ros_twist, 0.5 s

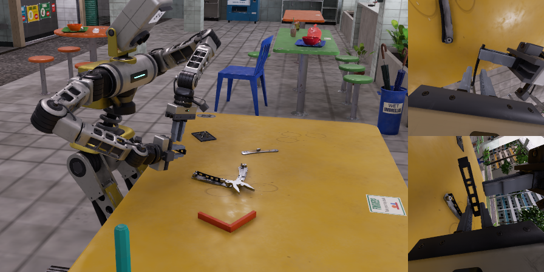R 374 -159 140, 25 94 -22, 11 20 97, 18. L 344 -131 174, -11 -20 -97, -24 -95 22, 19. Base. Camera 1097 -1511 747, -40 85 -34, 90 43 1

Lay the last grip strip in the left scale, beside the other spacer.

right_twist: {linear: {x: 0.000, y: 0.000, z: 0.000}, angular: {x: 0.00, y: 0.00, z: 0.00}}
right_gripper: {position: 0.000}
left_twist: {linear: {x: -0.004, y: -0.008, z: -0.037}, angular: {x: 0.00, y: 0.00, z: 0.00}}
left_gripper: {position: 0.019}
cmd_vel: {linear: {x: 0.000, y: 0.000}, angular: {z: 0.000}}
